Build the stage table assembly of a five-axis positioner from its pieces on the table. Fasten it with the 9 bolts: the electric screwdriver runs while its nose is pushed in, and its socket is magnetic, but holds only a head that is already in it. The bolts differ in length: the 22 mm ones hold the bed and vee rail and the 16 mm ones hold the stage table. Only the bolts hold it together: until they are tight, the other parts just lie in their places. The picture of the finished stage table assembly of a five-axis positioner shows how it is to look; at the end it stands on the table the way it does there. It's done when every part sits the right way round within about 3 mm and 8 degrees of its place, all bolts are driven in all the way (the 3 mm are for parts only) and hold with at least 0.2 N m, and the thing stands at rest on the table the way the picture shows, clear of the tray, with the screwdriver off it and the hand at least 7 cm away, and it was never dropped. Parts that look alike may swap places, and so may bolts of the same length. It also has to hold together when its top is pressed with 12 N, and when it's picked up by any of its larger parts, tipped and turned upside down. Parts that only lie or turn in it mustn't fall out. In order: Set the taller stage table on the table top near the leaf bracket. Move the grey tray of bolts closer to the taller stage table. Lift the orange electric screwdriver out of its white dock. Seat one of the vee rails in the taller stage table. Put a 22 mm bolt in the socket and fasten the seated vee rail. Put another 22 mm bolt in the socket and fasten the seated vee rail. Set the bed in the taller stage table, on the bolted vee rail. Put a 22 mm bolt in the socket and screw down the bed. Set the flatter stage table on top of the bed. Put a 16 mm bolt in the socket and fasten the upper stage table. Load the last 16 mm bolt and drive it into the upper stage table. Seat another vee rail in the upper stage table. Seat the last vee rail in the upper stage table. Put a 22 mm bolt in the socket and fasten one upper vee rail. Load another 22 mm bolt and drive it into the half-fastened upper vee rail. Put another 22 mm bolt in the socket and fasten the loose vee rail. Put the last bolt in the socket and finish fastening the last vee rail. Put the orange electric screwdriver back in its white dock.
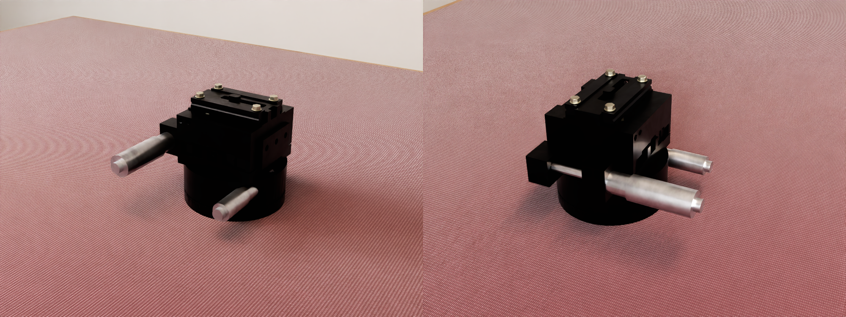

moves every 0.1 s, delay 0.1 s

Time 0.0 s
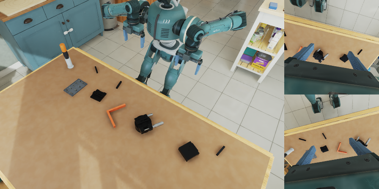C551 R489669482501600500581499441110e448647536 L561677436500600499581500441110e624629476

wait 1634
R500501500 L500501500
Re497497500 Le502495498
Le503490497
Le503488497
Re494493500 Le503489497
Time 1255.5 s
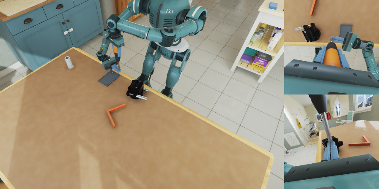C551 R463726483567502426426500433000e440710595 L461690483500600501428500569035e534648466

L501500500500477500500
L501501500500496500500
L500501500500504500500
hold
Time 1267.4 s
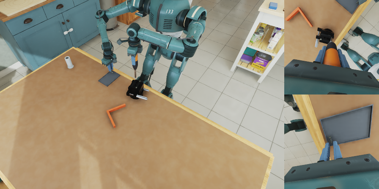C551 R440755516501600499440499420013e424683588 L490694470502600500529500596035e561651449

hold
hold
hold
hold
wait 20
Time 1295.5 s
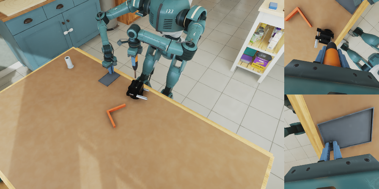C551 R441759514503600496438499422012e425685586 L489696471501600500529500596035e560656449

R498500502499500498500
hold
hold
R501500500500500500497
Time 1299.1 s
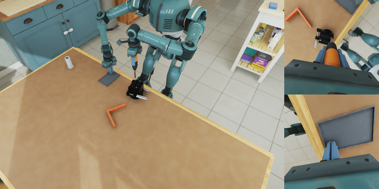C551 R441758514505600495438499422003e424684588 L487695472501600500529500596035e557655450

R508473488486502486500 L469484516e471479516
R513474483480502479500 L466482517
R515477480476503475500 L466482516
R515479477474503474500 L471486513
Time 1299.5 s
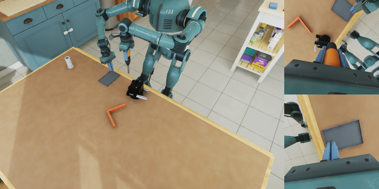C551 R445747508528592472435497424003e424683598 L474689478501600500529499596035e543648458

R515480476474503474500 L477490510
R515479475474503473500 L484495507
R515478476474503473500 L490500505
R515479476475503473500 L495503502
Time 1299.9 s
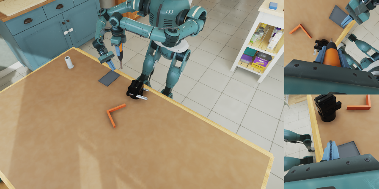C551 R452737498557557441430496428003e428691603 L465686482501600500529500596035e536646464

R515480476476502474500 L499503501
R515483478479502477500 L501503500
R515486481483502482500
R513490485490501489500
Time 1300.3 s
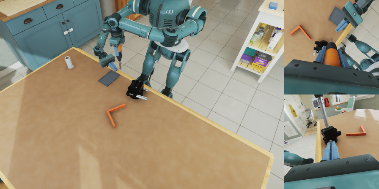C551 R458729488567512427427499432003e437707598 L464687482501600500529500596035e536647464

R511493488495500495500
R508496492498500498500
R506498495
R504499496
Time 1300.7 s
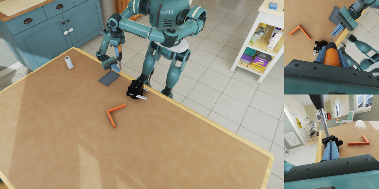C551 R462726484567502426426499432003e439710596 L464687482501600500529500596035e536647464

hold
R501500499
hold
hold
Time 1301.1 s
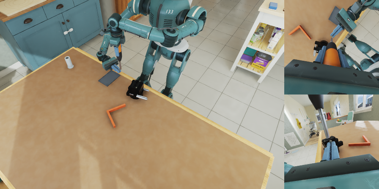C551 R463726482568502426426499432003e440710595 L464687482501600500529500596035e536647464

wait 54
L498499501
L496499501
L495500502
L495502502
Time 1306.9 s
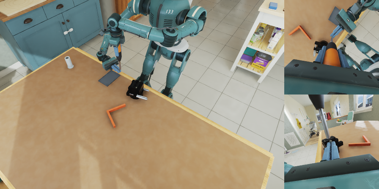C551 R463726482568502426426499432003e440710595 L463687483501600500529500596035e536647465

L496503501
hold
L500501500
L500501500
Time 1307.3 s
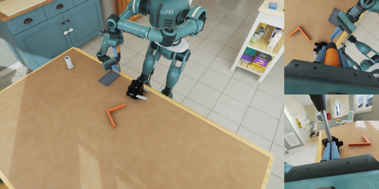C551 R463726482568502426426499432003e440710595 L462689483501600500529500596035e534647466

L500501500
L499501500500499500500
L500501500500488500500
L501501500500472500500
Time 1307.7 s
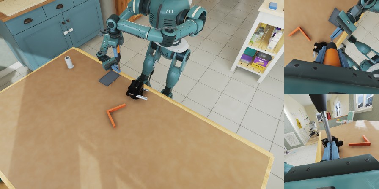C551 R463726482568502426426500432003e440710595 L462689483501600500529500596035e534648466

R500498500 L501500500500463500500
L500500500500462500500
L500500501500461500500
L499500501500461500500
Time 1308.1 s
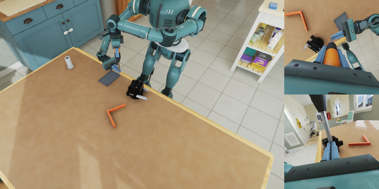C551 R463726483568502426426500432003e440710595 L462690483501600501473499596035e534647466

L499500500500461500500
L499499500500461500500
L500499499500461500500
L501499499500461500500
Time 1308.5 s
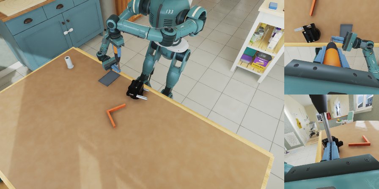C551 R463726482568502426426499432003e440710595 L461690483501600501424500565035e534647466

L501500500500475500500
L500501501499495500500
L500501501500504500500
L500500500
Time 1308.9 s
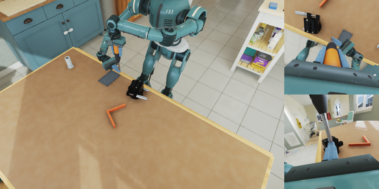C551 R463726482568502426426499432000e440710595 L462690483500600501409500542035e534647466

hold
hold
hold
hold
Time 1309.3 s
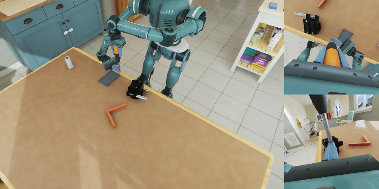C551 R463726483568502426426499432000e440710595 L461690483500600501410500544035e534647466

hold
hold
hold
hold
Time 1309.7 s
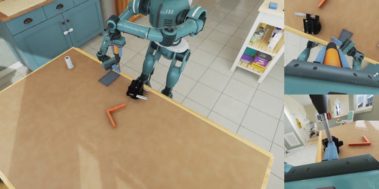C551 R463726482568502426426499432000e440710595 L461690482500600502410500544035e534647466

hold
hold
hold
hold
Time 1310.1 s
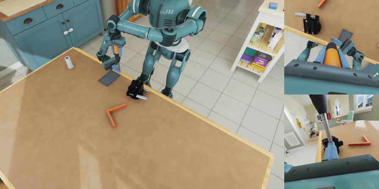C551 R463726482568502426426499432000e440710595 L461690483500600501410500544035e534647466

hold
hold
hold
hold
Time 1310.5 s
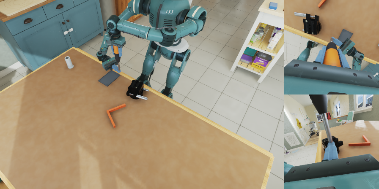C551 R463726482568502426426499432000e440710595 L461690483500600501410499544035e534647466

hold
hold
hold
hold
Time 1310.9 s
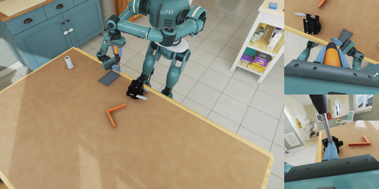C551 R463726482568502426426499432000e440710595 L461690483500600501410500544035e534647466

hold
hold
hold
hold
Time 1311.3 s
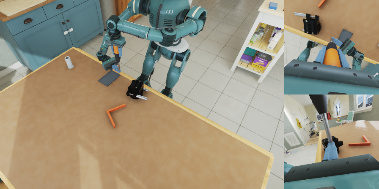C551 R463726482568502426426499432000e440710595 L461690483500600501410499544035e534647466

hold
hold
hold
hold
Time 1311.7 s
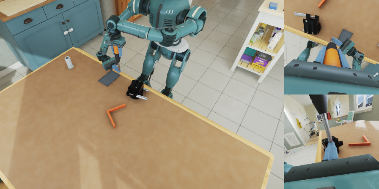C551 R463726482568502426426499432000e440710595 L461690483500600501410500544035e534647466

hold
hold
hold
hold
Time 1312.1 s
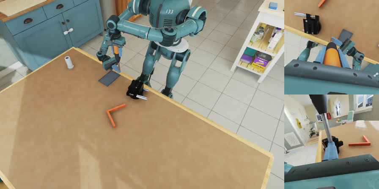C551 R463726482568502426426499432000e440710595 L461690483500600502410499544035e534647466

hold
hold
hold
hold
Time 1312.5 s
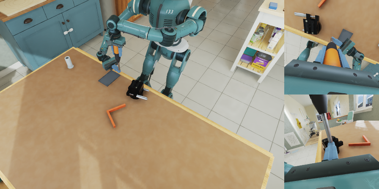C551 R463726482568502426426499432000e440710595 L461690483500600502410499544035e534647466

hold
hold
hold
hold
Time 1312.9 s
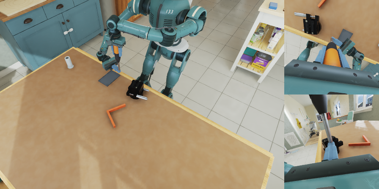C551 R463726483568502426426499432000e440710595 L462690483500600501410499544035e534647466

hold
hold
hold
hold
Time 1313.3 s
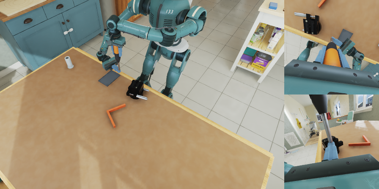C551 R463726482568502426426499432000e440710595 L461690483500600501410499544035e534647466

hold
hold
hold
R500500500500500500514
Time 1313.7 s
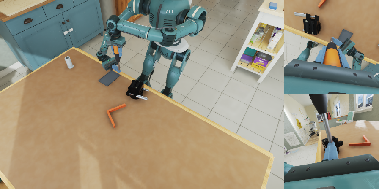C551 R463726482568502426426499432000e440710595 L461690483500600501410499544035e534647466

R500500500500500500513
hold
L500499501500500500500
hold
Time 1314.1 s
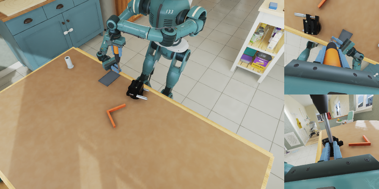C551 R463726483568502426426500432013e440710595 L461690482500600501410499544035e534647466

hold
R500500501
R495499507
R489499513
